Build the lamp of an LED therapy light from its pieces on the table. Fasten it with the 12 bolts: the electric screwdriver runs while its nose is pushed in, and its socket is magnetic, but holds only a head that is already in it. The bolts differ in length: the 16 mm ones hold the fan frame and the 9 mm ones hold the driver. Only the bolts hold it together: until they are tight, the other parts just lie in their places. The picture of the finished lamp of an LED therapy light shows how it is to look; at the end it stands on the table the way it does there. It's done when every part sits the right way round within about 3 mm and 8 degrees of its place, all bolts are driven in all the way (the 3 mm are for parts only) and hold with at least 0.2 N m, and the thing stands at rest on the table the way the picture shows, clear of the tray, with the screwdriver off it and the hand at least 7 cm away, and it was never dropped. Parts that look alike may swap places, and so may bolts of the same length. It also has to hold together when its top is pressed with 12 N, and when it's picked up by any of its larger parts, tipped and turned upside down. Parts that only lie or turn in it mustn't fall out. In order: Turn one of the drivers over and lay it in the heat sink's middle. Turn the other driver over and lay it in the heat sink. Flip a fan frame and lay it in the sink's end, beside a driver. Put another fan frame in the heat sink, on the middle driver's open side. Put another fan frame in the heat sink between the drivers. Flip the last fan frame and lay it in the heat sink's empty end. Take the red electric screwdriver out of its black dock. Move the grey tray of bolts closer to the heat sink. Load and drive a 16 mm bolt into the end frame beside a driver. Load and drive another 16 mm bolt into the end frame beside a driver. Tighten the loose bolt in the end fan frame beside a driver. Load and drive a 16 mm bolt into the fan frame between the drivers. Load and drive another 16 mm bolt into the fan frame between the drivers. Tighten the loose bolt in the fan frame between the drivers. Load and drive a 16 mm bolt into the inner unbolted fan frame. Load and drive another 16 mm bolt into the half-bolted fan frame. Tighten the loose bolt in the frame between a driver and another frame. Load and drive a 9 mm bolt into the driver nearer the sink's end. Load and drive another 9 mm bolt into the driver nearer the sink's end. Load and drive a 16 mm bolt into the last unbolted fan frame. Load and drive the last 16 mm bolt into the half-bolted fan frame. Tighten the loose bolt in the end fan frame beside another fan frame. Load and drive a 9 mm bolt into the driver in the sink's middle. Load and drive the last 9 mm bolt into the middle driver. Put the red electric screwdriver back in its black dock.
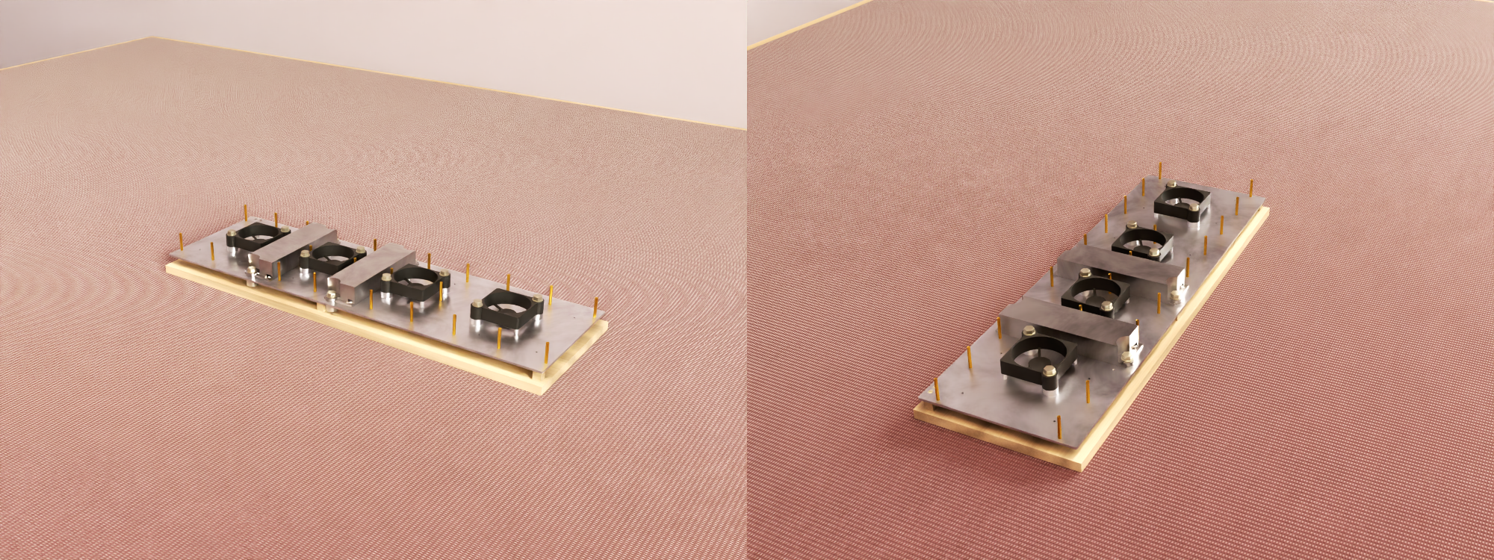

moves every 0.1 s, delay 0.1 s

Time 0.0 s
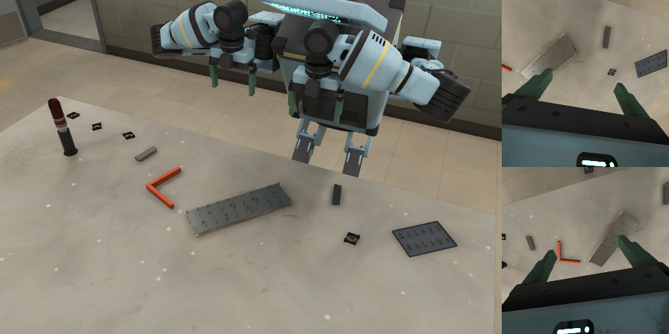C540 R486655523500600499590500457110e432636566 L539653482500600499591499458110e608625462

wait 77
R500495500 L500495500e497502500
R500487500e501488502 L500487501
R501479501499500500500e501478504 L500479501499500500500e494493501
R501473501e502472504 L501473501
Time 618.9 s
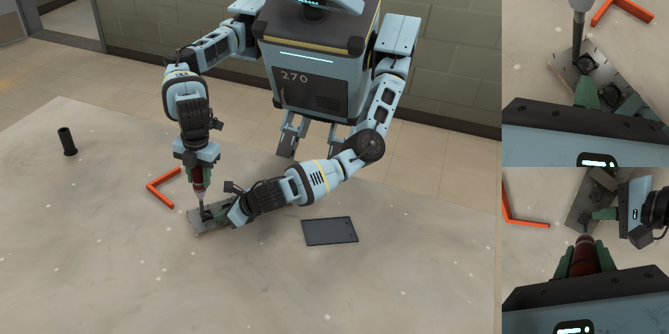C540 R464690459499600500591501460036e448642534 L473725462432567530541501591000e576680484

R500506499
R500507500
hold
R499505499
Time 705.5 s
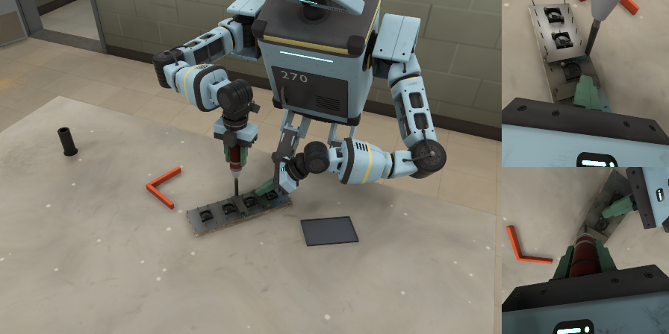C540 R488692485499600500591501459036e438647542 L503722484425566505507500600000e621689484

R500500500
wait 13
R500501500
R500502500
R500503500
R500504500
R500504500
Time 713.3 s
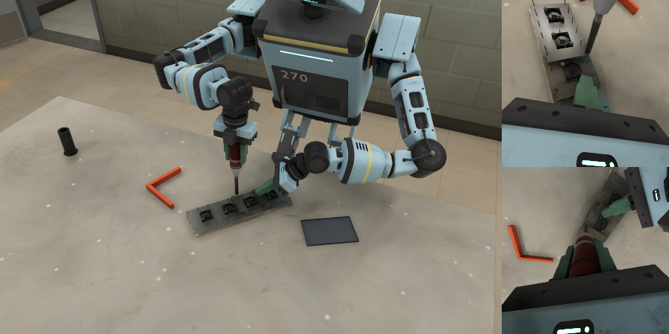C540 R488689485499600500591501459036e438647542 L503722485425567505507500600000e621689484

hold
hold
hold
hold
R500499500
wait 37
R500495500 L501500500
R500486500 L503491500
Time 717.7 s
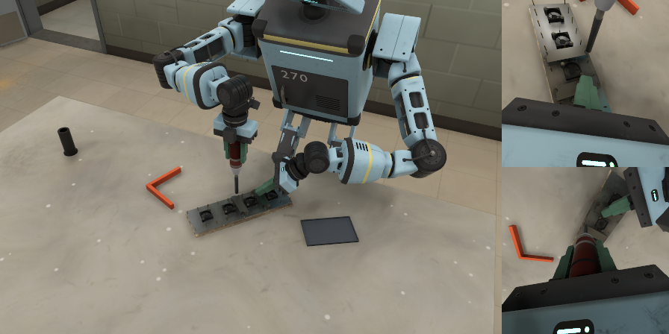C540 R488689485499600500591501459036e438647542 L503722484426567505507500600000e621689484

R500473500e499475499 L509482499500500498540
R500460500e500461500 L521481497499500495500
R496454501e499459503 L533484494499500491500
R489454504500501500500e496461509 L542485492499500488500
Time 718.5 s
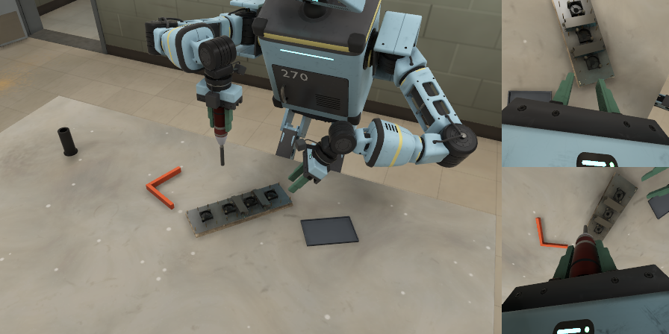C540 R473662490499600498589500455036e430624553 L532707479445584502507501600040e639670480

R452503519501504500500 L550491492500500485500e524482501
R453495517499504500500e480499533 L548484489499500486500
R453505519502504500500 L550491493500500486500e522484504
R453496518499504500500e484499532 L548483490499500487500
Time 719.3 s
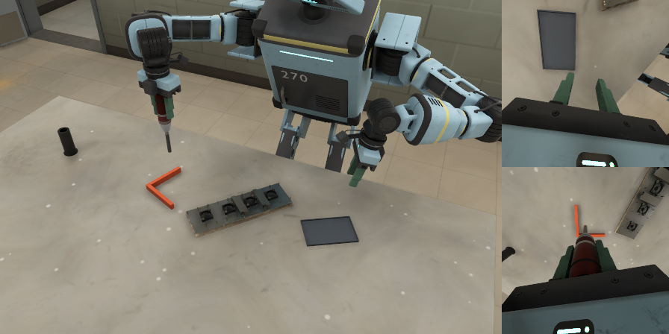C540 R431663506499600499583500445036e415628580 L574696471483598500507501600040e659653485

R454501520501504500500 L547489492500500487500
R454496519500504500500 L538488493500500489500
R457496517500504501500 L529491496500500491500
R462498516500504501500 L520493497499500494500
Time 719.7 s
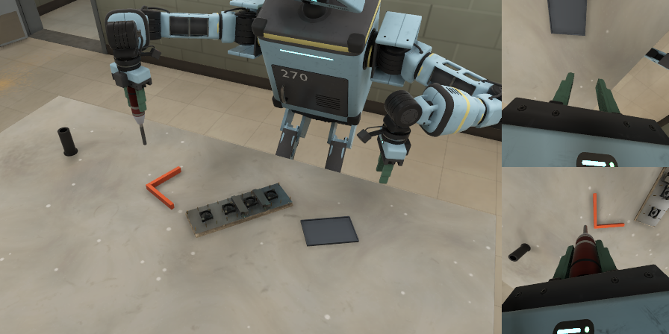C540 R411663515500600500580500439036e413630589 L591691469499600500507500600040e665648490

R470500513500503500500 L513496498499500496500
R479500509 L506499499500500498500
R488499504
R495499501
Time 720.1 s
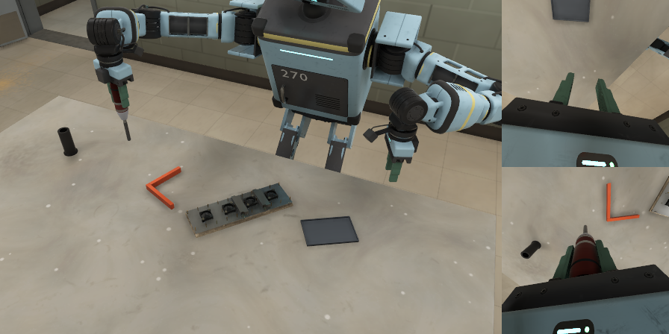C540 R401663519500600500578500437036e412631592 L594690468502600500507500600040e666647491

L500500500
hold
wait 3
B500498500
B500495500
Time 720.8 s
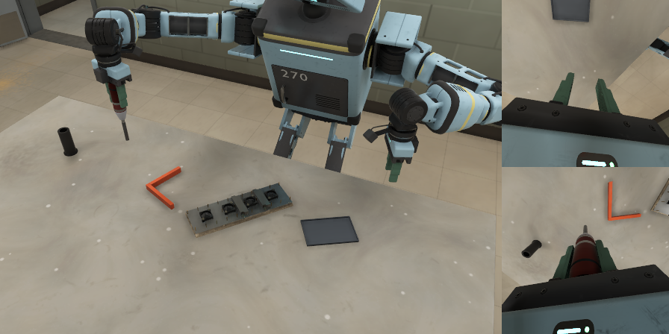C540 R401663519500600500578500437036e412631592 L594690468502600500507500600040e666648491

B500490500
R499499501500501500500 B500486501
B500482501
B500478501
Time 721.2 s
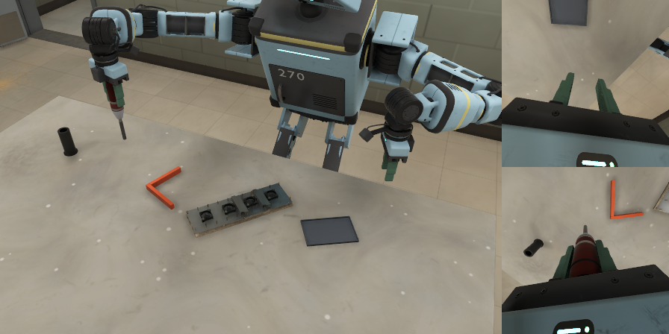C540 R397663521499600500578500437036e407631594 L590690470502600500506500600040e661648493

B500474501
B500471501
B500468501
B500466501
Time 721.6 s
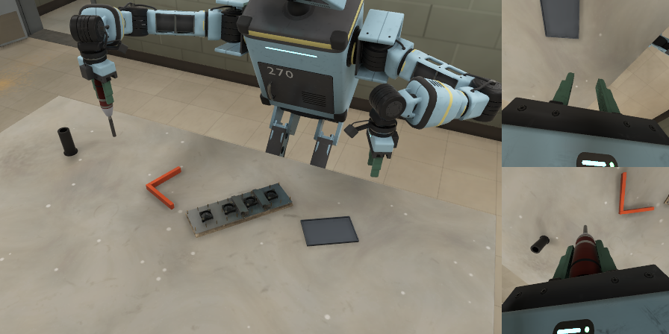C540 R387663525499600500578500437036e396631599 L580690475502600500506500600040e650648499

B500465501
B500464501
B500463501
B500462501
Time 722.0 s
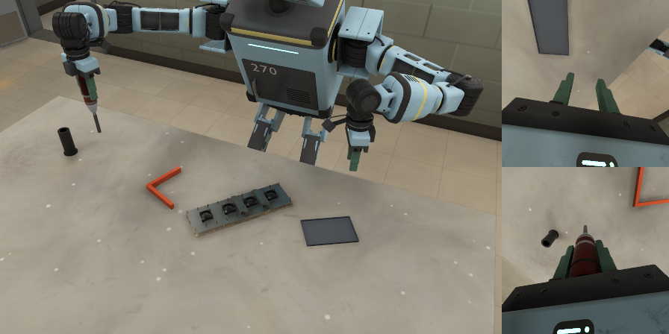C540 R373663531499600500578500437036e381631605 L566690482502600500506500600040e636648506

B500462501
B500463502
B500465502
B500467501
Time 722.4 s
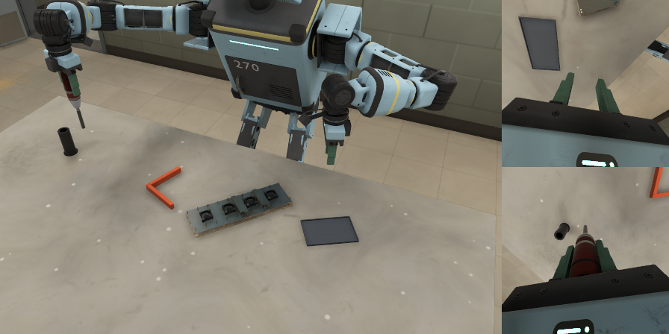C540 R358663537499600500578500438036e367631611 L552690489502600500505500600040e622648513

B500469501
B500472501
B500475501
B500478500
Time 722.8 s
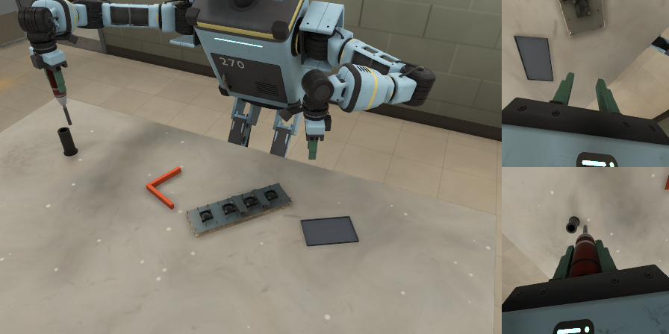C540 R346663542500600500578500438036e355631615 L540690494502600500505500600040e611648518

B500482500
B500486501
B500491501
B500495500
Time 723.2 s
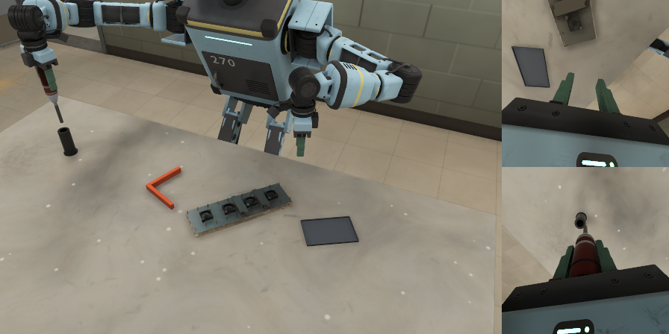C540 R340663545500600500578500438036e349631618 L534690497502600500505500600040e605648521

hold
hold
hold
hold
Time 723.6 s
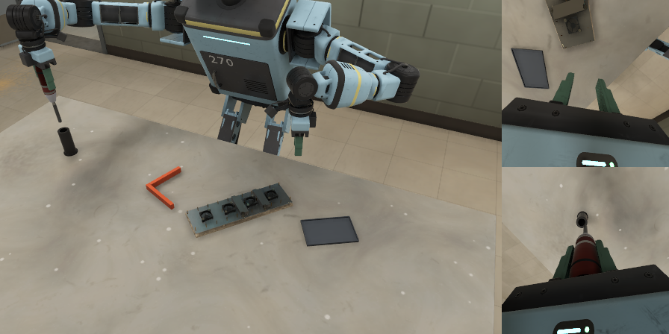C540 R339663545499600500578500438036e349631618 L533690497502600500505500600040e605648521

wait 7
L500500500
R499502502 L497500498500501501500
R497505505500501500500 L493500497
R497506506 L494500497500501501500
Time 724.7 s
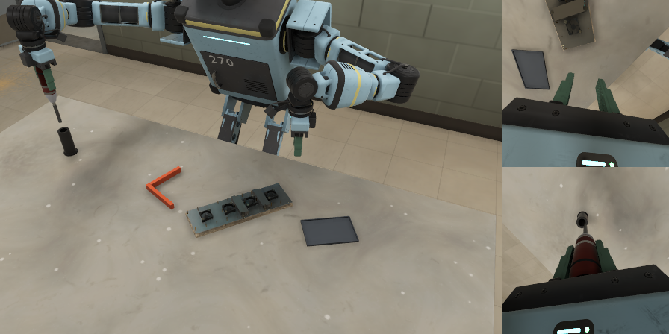C540 R339665546499600500578500438036e349631619 L532690496501600500506500600040e603648520

R498505505
R499502503
hold
hold
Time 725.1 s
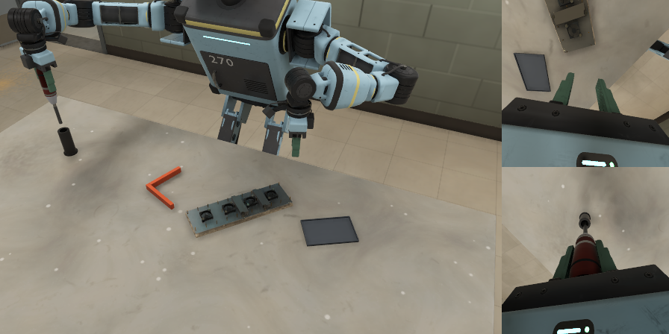C540 R338666547499600500578500437036e348632621 L531690496501600500506500600040e603648520

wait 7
R500502501
R500507501
R500513501
R500518501
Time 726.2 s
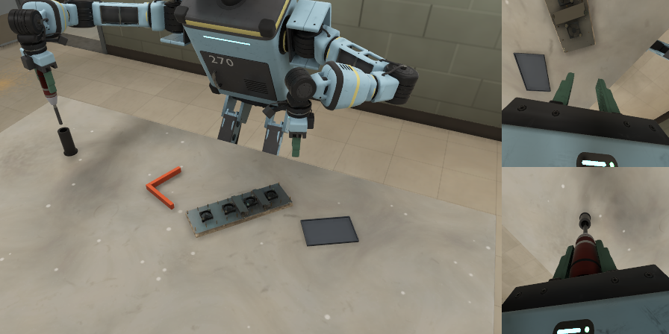C540 R338669547499600500578500437036e348633621 L531690496501600500506500600040e603648520

R500522501
R501526500
R500528500
R500529501
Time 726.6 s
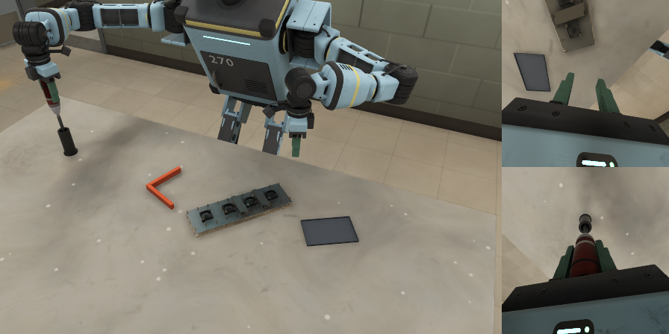C540 R338680548499600500578500437036e348637623 L531690496501600500506500600040e603648520

R500525501
R500519500
R500510499
R500503500
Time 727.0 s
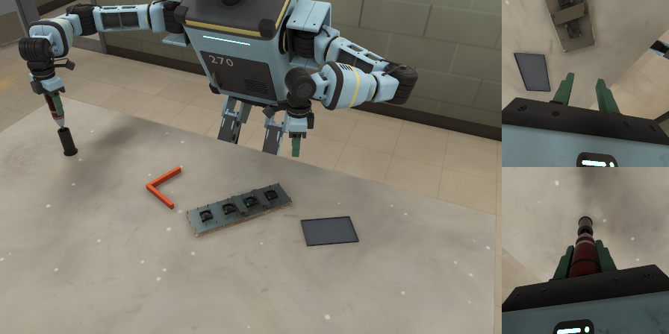C540 R338690548499600500578500437036e348640624 L531690496501600500506500600040e603648520

hold
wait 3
R501500500
R501502500
R500504500
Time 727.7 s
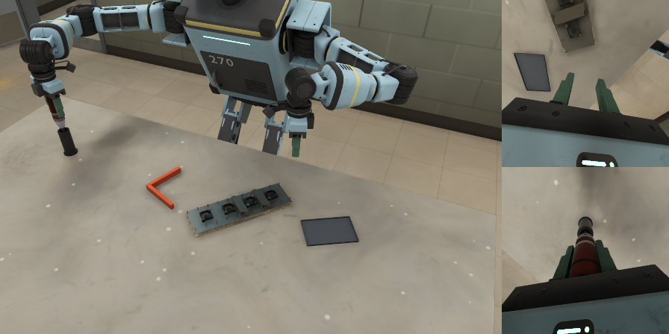C540 R338691548499600500578500437036e348640624 L531690496501600500506500600040e603648520

R500504500
R500504501
R501504500
R501505500
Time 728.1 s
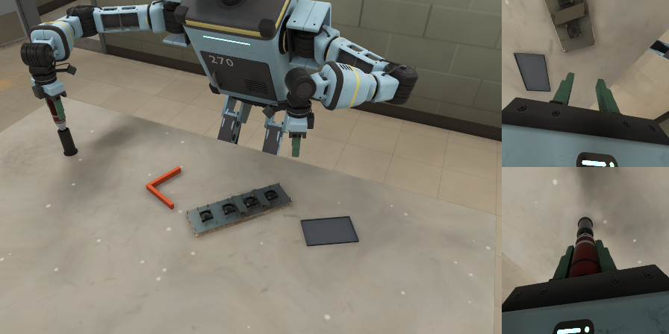C540 R338693548499600500578500437036e348641624 L531690496501600500506500600040e603648520

R500505500
R500504500
R500504500
R500503500
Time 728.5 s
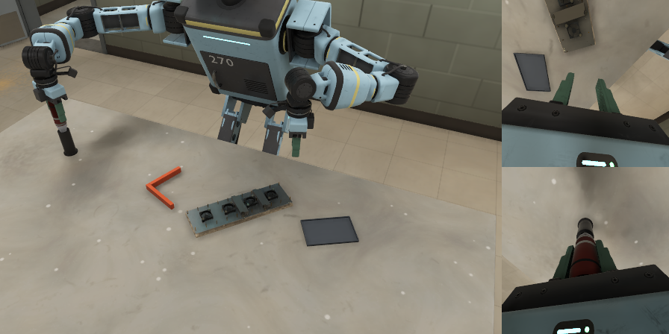C540 R338695548499600500578500437036e348642624 L531690496501600500506500600040e603648520

hold
hold
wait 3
R501500500500500500530
hold
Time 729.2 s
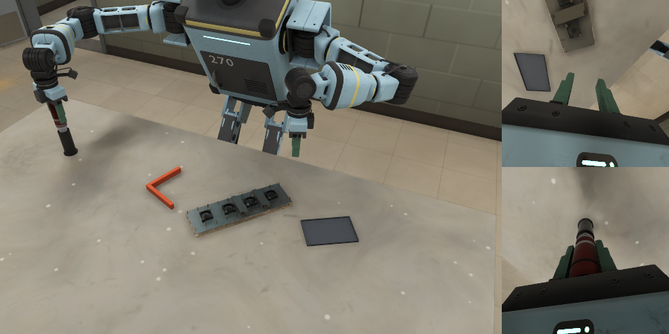C540 R338696548499600500578501437038e348642624 L531690496501600500506500600040e603648520

hold
hold
R500497500
R500489500
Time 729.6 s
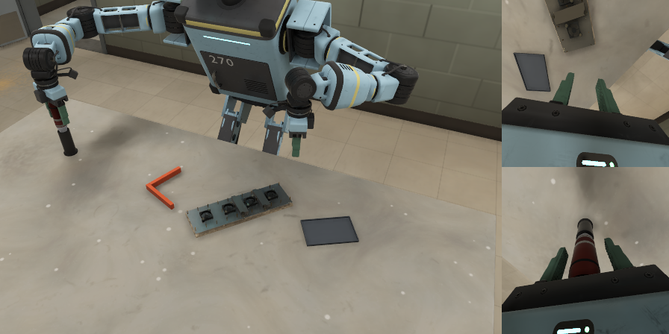C540 R338696548499600500578501437066e348642624 L531690496501600500506500600040e603648520

R501479500
R500470500e500488499
R499463499
R499460499
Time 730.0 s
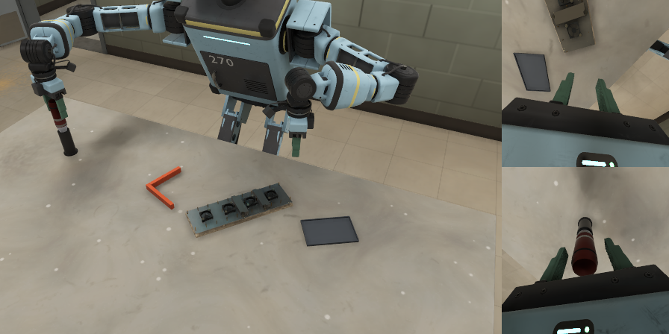C540 R338686548499600500578500437066e348638623 L531691496501600500506500600040e603648520

R499462500
R499466501
R500472500
R500480500
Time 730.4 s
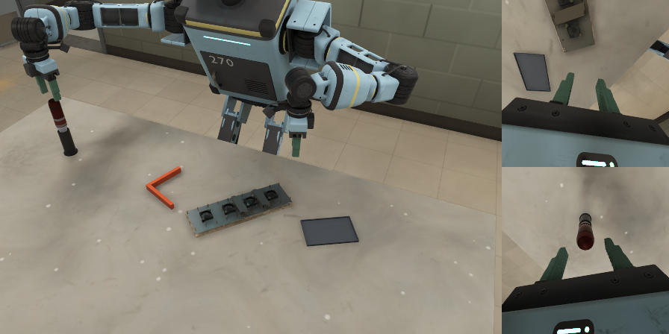C540 R337670548499600500578500437066e348633621 L531690496501600500506500600040e603648520

R500489500
R499496500
hold
hold
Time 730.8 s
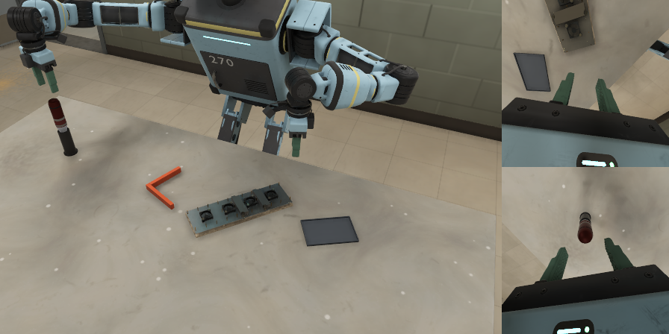C540 R337666548499600500578500437066e348632621 L531690496501600500506500600040e603648520

hold
hold
hold
hold
